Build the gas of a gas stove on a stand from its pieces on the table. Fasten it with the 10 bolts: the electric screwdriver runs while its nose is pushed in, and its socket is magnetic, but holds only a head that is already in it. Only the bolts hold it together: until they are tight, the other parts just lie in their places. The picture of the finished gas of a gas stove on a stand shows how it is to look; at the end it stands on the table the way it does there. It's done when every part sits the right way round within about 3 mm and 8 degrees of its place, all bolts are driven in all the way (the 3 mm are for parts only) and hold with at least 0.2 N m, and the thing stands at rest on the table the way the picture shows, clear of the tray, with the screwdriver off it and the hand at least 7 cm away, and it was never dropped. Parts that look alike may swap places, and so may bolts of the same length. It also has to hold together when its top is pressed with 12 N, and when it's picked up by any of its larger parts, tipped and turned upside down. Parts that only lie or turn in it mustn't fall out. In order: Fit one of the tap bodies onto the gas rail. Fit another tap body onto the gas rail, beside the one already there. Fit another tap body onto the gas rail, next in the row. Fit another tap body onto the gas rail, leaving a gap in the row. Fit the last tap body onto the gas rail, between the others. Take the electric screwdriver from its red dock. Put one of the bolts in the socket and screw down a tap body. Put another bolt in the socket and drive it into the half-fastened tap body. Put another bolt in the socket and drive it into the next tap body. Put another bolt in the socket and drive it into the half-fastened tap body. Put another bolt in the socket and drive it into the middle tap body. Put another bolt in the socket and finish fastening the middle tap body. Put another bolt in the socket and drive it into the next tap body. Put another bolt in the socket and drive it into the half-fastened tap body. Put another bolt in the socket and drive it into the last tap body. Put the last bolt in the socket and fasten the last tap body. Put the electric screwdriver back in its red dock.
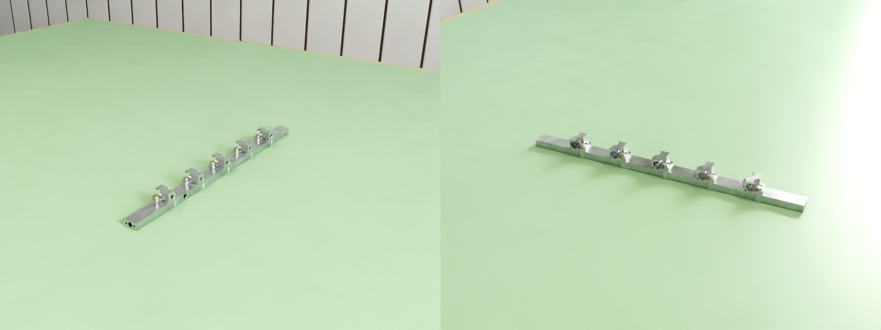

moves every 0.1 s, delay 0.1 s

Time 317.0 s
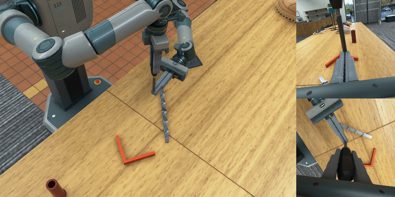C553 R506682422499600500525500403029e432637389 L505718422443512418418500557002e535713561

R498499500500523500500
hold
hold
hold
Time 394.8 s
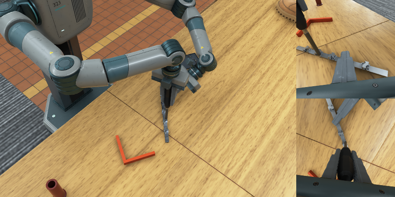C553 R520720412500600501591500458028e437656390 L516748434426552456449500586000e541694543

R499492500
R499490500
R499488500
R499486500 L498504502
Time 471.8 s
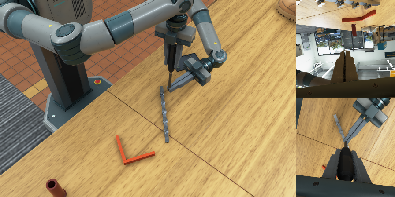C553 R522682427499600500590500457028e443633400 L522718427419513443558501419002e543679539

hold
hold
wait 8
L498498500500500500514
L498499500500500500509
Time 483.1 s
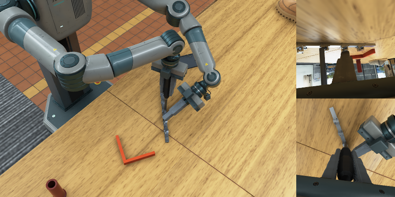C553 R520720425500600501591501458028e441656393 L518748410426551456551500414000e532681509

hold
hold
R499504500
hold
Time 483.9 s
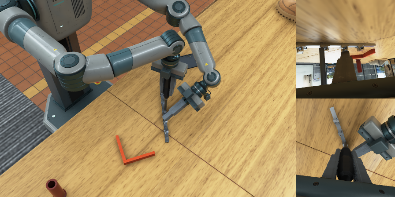C553 R520720425500600501591501458028e441656393 L518748410426551456551500414000e532681509

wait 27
R499503500
R500501500
R500498499
R500496499
R499495499
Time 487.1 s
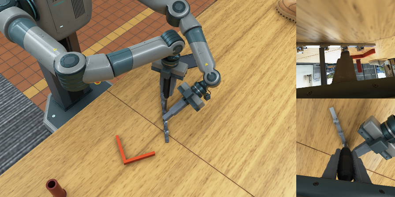C553 R520720425499600501591501458028e441655393 L518748410426551456551500414000e532681509

R499494500
R499492500
R499490500
R499487500 L498507502
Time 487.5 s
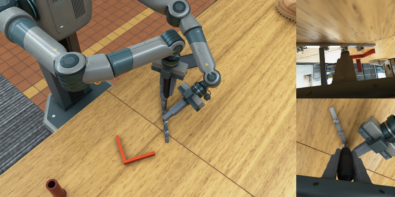C553 R520719425499600501591501458028e441655393 L518748410426551456551500414000e532681509

R498486500 L498504502
R495482501 L498499502
R490475505 L499491503501501498500
R483470509 L500483506499502496500
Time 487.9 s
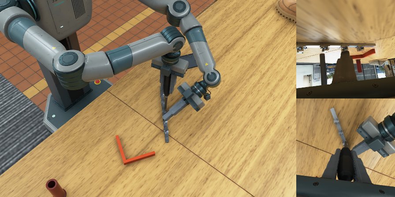C553 R520715425500600501591501458028e440653393 L518748410426552457551500414000e532680509

R476465511 L502475510495505493500
R471462511 L506474518490510488514
R471460507 L510481526484516483506e514477520
R476460501 L514490533479522478495
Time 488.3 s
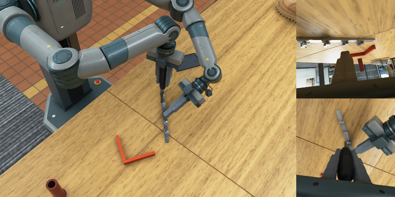C553 R514706427500600501591500458028e437647390 L519742412428554458547494412013e535674514

R484464494 L517497539476527473500
R492468490 L518500543474530471500
R498476489 L520500546473533470500
R500483491 L520501547473535470504
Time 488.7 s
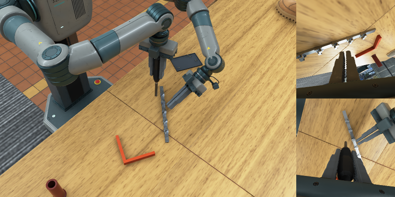C553 R508695426500600501591501458028e433641388 L523740423433563462519465408005e541667524

R501490494 L519501548474537470500
L517502547476538471500
L518503545477539472500
L518504545478541473503
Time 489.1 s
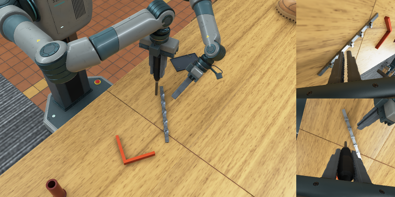C553 R509691424499600501591501458028e433639388 L530741437442574466471442424008e545663537

L519504546480542473500
L519503546481543474500e505491531
L520502546482544475500
L520502546484545476500
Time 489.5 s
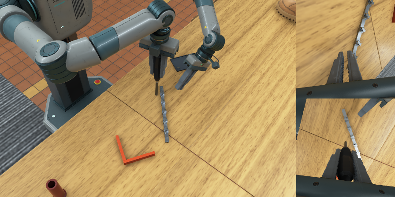C553 R509691424499600501591501458028e433639388 L535742451451583472428444459011e547661548

L520501546485546477500
L520500546487547477500
L520501546488548478500e500494528
Re502500499 L520501546490548479500
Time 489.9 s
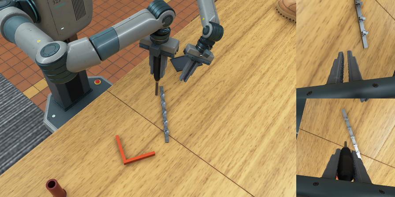C553 R509691424499600501591501458028e433640388 L542743464462590479408463508011e547658559

L520500547491549480500
L520498547493550481500
L520499548494550482500
L521500548496551483500
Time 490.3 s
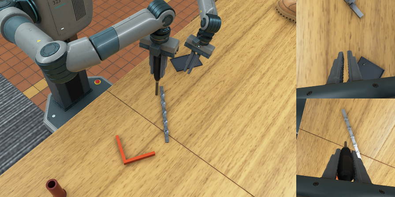C553 R509691424500600501591501458028e433640388 L548743478474595485419486556011e547655568

L522500546498551484500
L522500545499551484500
L521500545501550485500
L518502543502547487500e496497524
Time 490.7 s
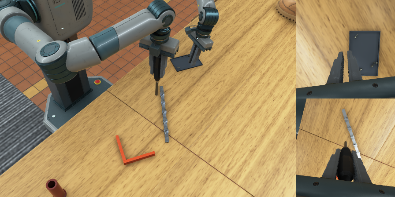C553 R509691424499600501591501458028e433640388 L555744493486599493458501591011e546655578

L515506537503541489500
L511511529503532492500
L506517520502522494500
L503518512501513497500
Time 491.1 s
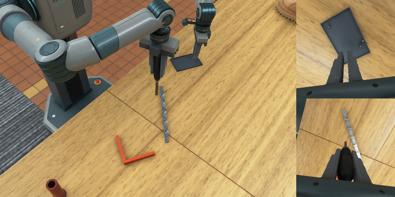C553 R509691424499600501591501458028e433639388 L560745505497600499502501600011e544654585

L502515505
L500510502
hold
hold
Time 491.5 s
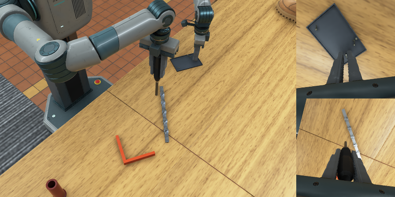C553 R509691424499600501591501458028e433639388 L561750508499600500514500599011e544656587

L499499500
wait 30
L499499500
L499500500
L499502500
L498505501
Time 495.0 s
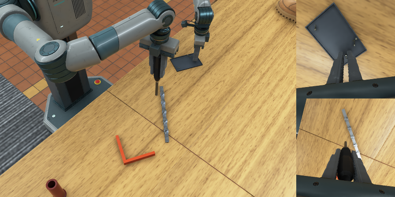C553 R509691424499600501591501458028e433639388 L561751508499600500514500599011e544656587

L498508501
L498508501
L498507501
L498504501500500499500
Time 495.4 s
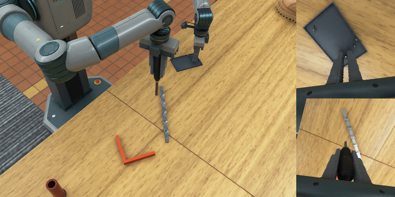C553 R509691424499600501591501458028e433639388 L561754508499600500514500599011e544657586

hold
hold
hold
hold
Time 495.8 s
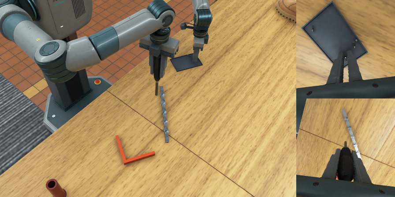C553 R509691424499600501591501458028e433639388 L561755508500600500514500599011e544658587

L499499500500500500496
hold
L498499500
L495499498
L490499497
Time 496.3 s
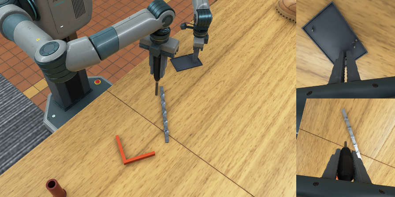C553 R509691424499600501591501458028e433639388 L561755508500600500514500599006e544658587

L488499495
L488499496
L491499496
L494499498500500500504
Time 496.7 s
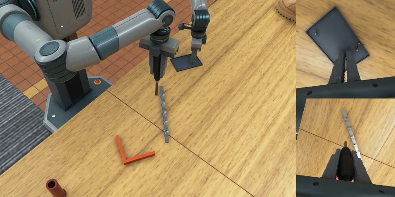C553 R509691424499600501591501458028e433639388 L558755507500600500514500599006e544658586

hold
L498498500
L499496500
L499494500
